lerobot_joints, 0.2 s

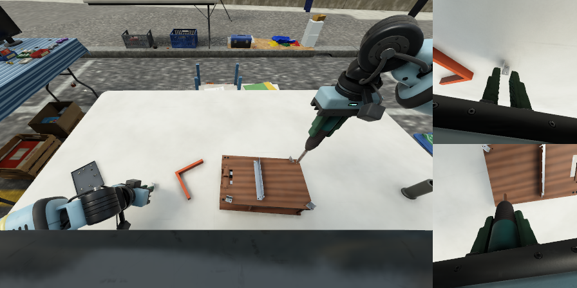R joints 109 57 -76 112 -84 103 56, 441 -283 303, -1 0 -100, 0 100 0, 32. L joints 36 63 -56 132 18 -64 59, 386 260 46, 54 -10 -84, 18 98 0, 16. Torso joints 460. Base. Camera 156 0 610, 62 0 -78, 0 -100 0
{"right_j1.pos": 109.1, "right_j2.pos": 56.7, "right_j3.pos": -76.0, "right_j4.pos": 112.2, "right_j5.pos": -84.5, "right_j6.pos": 102.7, "right_j7.pos": 56.0, "right_grip.pos": 29, "left_j1.pos": 36.5, "left_j2.pos": 62.9, "left_j3.pos": -56.0, "left_j4.pos": 132.0, "left_j5.pos": 17.5, "left_j6.pos": -64.0, "left_j7.pos": 59.5, "left_grip.pos": 15, "t1.pos": 459.8, "forward.pos": 0.0, "left.pos": 0.0, "turn_left.pos": 0.0}

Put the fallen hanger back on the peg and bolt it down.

{"right_j1.pos": 109.2, "right_j2.pos": 56.7, "right_j3.pos": -76.0, "right_j4.pos": 112.2, "right_j5.pos": -84.4, "right_j6.pos": 102.9, "right_j7.pos": 56.1, "right_grip.pos": 0, "left_j1.pos": 35.5, "left_j2.pos": 61.2, "left_j3.pos": -56.1, "left_j4.pos": 131.1, "left_j5.pos": 14.8, "left_j6.pos": -64.9, "left_j7.pos": 61.6, "left_grip.pos": 15, "t1.pos": 460.0, "forward.pos": -0.1, "left.pos": 0.2, "turn_left.pos": 0.0}
